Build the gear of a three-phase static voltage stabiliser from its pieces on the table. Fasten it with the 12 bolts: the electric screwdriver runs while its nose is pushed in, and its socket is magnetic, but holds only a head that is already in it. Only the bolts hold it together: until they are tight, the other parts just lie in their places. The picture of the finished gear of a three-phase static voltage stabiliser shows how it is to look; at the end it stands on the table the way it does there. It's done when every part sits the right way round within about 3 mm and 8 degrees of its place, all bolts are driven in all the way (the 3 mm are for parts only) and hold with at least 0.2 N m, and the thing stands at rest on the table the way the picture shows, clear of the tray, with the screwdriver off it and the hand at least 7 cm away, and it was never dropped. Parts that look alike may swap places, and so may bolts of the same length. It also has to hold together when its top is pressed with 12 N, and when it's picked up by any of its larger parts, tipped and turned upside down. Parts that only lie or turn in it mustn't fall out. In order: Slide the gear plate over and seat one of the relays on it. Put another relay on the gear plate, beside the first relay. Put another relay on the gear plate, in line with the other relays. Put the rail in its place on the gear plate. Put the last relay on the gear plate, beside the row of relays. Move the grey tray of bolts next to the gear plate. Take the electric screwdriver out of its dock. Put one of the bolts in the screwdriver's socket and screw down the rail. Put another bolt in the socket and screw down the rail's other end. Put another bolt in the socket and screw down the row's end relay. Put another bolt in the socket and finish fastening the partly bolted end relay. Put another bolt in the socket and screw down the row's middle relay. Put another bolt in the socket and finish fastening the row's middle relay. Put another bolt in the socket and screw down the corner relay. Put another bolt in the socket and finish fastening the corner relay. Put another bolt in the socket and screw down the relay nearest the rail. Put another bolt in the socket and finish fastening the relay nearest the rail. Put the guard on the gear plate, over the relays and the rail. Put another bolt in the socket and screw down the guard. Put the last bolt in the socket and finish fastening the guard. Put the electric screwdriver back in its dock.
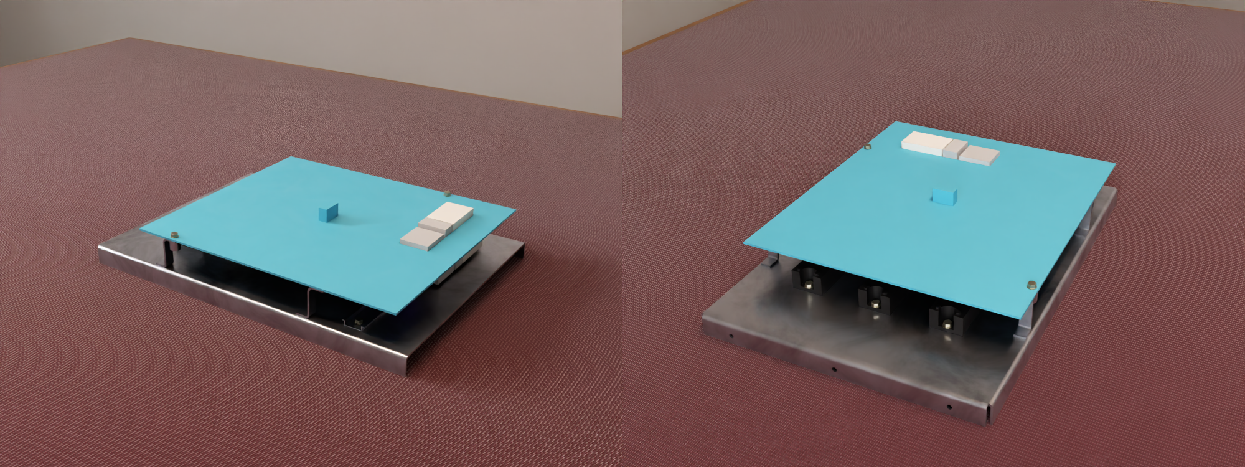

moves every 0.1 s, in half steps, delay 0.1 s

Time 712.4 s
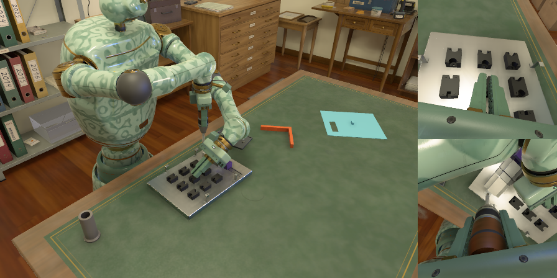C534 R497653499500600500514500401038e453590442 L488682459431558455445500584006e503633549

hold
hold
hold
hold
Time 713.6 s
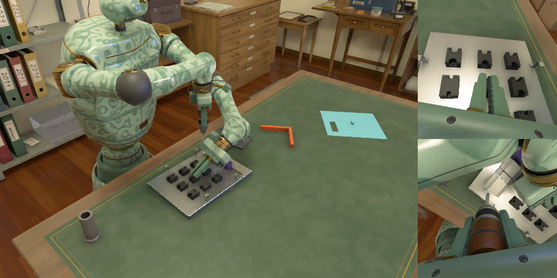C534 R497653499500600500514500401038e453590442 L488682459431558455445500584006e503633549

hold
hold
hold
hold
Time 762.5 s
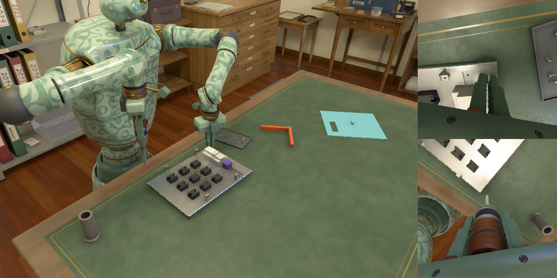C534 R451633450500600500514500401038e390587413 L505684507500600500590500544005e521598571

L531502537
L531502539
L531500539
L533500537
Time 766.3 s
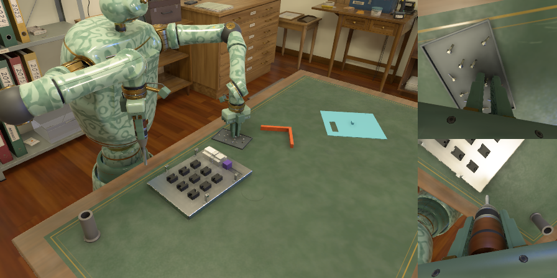C534 R451633450500600500514500401038e390587413 L530691533500600500590500543011e526600596

hold
hold
hold
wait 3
L500498500500500500503
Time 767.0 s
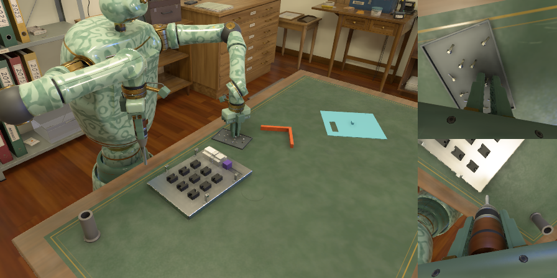C534 R451633450500600500514500401038e390587413 L530691533500600500590500543011e526600596

L500492500
L498486500500500500510
L498476502
L500466504500500500517
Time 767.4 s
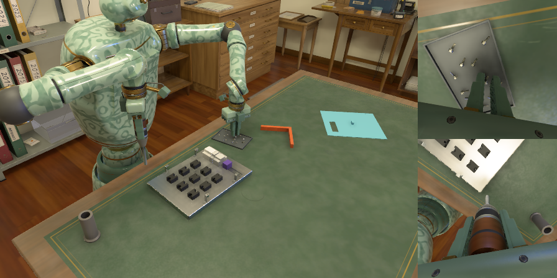C534 R451633450500600500514500401038e390587413 L530688533500600500590500543011e525598596

L500464504
L500470502500498500508
L500478500
L500486500
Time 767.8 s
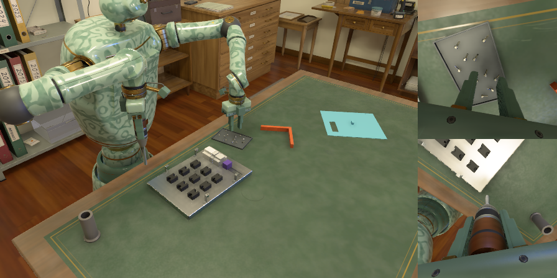C534 R451633450500600500514500401038e390587413 L530681533500600500590500544030e525594598

L498492500
hold
hold
hold
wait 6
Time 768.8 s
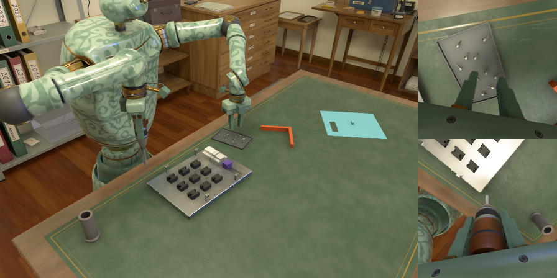C534 R451633450500600500514500401038e390587413 L530680533500600500590500544030e525594598

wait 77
R506498502500502500500
R517500507500506500500
R535504515500512500500
R557508519500520500500
R574508524500524500500
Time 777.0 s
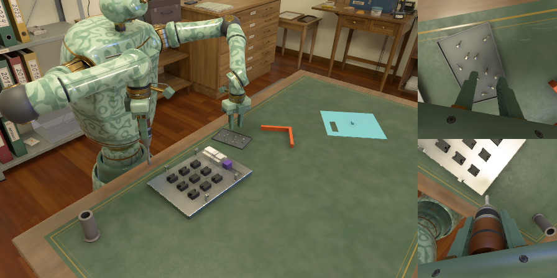C534 R457634452500600500507500400038e399586413 L530680533500600500590500544030e525594598

R582508527500528498500
R584508529500530498500
R582510533500530498500
R584510533500530498500
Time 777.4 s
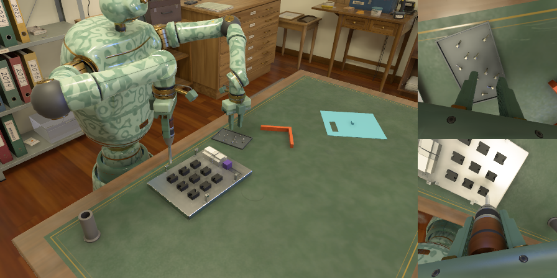C534 R475637458499600500485500401038e418585418 L530680533500600500590500544030e525594598

R586510531500530498500
R582510529498528498500
R576508526498526498500
R563504521500522498500
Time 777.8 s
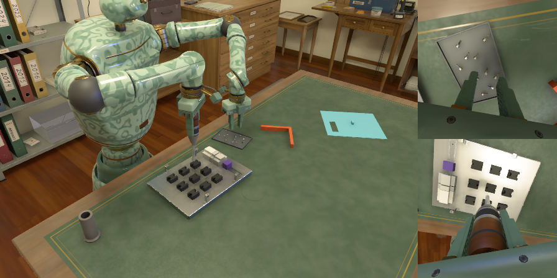C534 R494640464499600499464499407038e435586426 L530680533500600500590500544030e525594598

R541502513500516498500
R521500508500508498500
hold
hold
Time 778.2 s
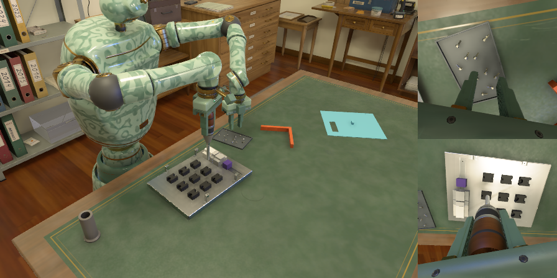C534 R502641466500600500455500411038e440587429 L530680533500600500590500544030e525594598

hold
hold
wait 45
R498490500 L500490500e496482494
R496482498 L500480500500500500504e495466492
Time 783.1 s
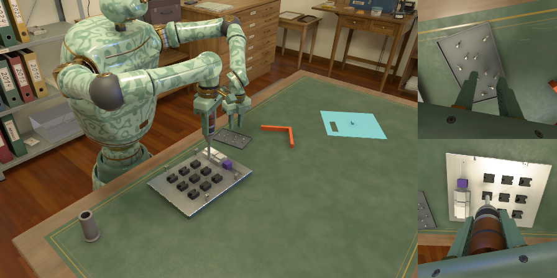C534 R502641466500600500455500411038e440587429 L530680533500600500590500544030e525592597

R479476490 L496468498500492500500
R456474478 L491460491500480500509
R436472471 L487464481500464500500
R420474470 L484482473500446500508
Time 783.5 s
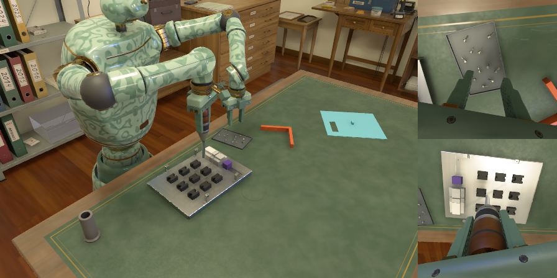C534 R493636462501600500455500411038e431585424 L529673531500600500582500557043e524587596

R417476465 L487496467500436500500
R417476463 L486500469500430500506
R419476463 L486498471500430500500
R421476466 L484498469500430500503
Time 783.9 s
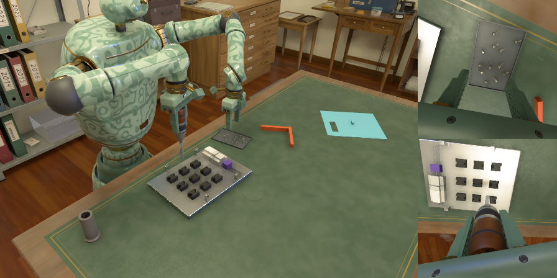C534 R475631454501600500455500411038e413584417 L525672523500600500542500591057e524588590

R434482473 L482500468500428500500
R457486483 L480500468500428500500
R479490490 L484500469500430500500
R492496497500502502500 L486500471498430500500
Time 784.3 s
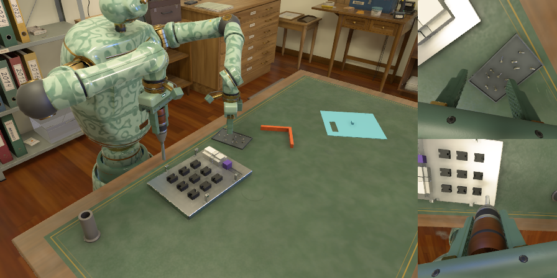C534 R465629450501600500455500411038e403584414 L522672516500600501488499599060e523590583

L486500471498430500500
L486498469500428500500
L484500469500428500500e492502469
L484502471500430498500
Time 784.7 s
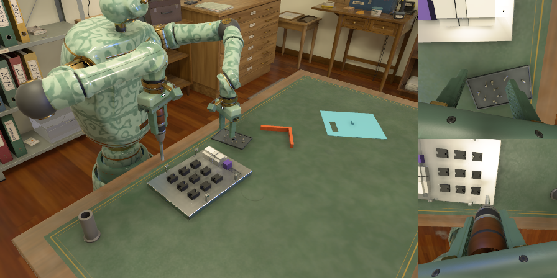C534 R465629450500600500454500411038e403584414 L518672509499600501438499578060e522592577

L484502471500430498500
L484502469498428500500
L485500467498428500500
L485500467500430500500
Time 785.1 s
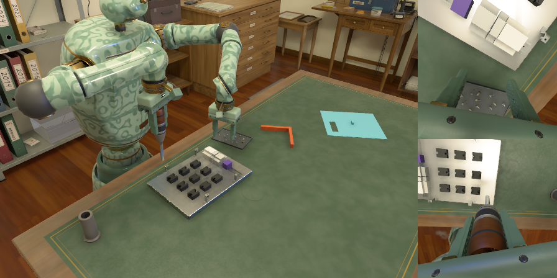C534 R465629450500600500454500411038e403584414 L515673502499600501406499534060e520594570

L485498467500430500500
L485498467498430500500
L484500469500430498500
L484500469500430498500
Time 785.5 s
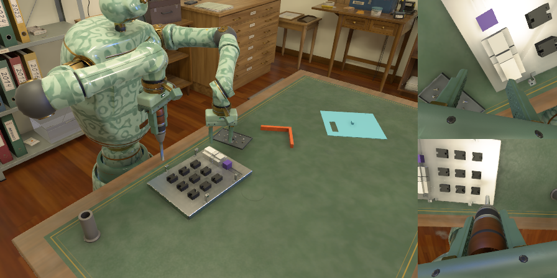C534 R465629450500600500454500411038e403584414 L512673495499600501402499481060e518597563

L484498469498430500500
L486498471498432500500
R498496502 L490498477500446500500
L491500483500464500500
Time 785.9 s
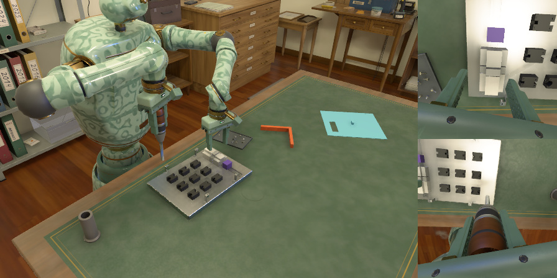C534 R465629450500600500454500411038e403584414 L509673488499600500423499436060e515599558

L495502492500482500500
L496500498500494500500
hold
hold
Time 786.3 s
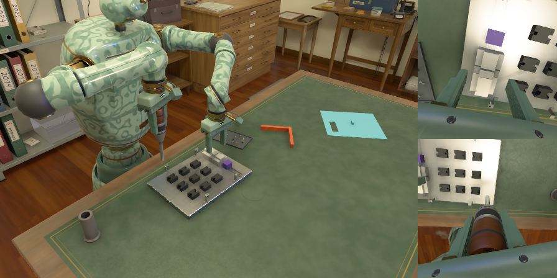C534 R465629450500600500454500411038e403584414 L508673487499600500429499430060e514600556

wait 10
L500504502
L500512502500500498503
L500524502
L498534500498500500497
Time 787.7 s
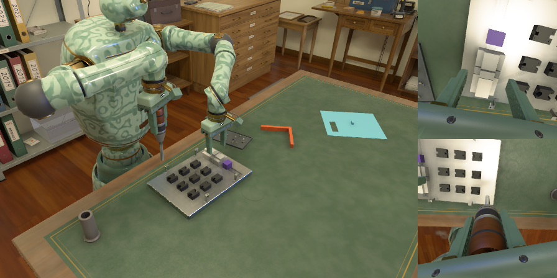C534 R465629450500600500454500411038e403584414 L509676487500600500428500430060e514601556

L498536500
L498534502
L498528502
L498520502
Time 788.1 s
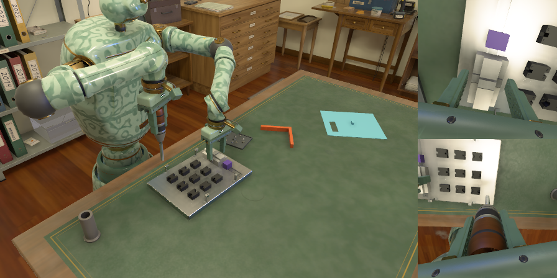C534 R465629450500600500454500411038e403584414 L508684487499600500429499430057e514606556

L498512502
L498506502
L498502502
hold
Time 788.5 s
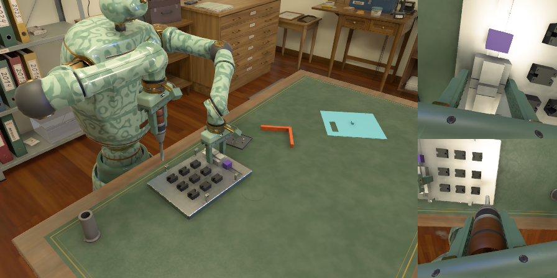C534 R465629450500600500454500411038e403584414 L508686487499600500429499430057e514608556

L500500500500500498460
L500500500500500498460
L500498500500500500460
L500498502498498500490
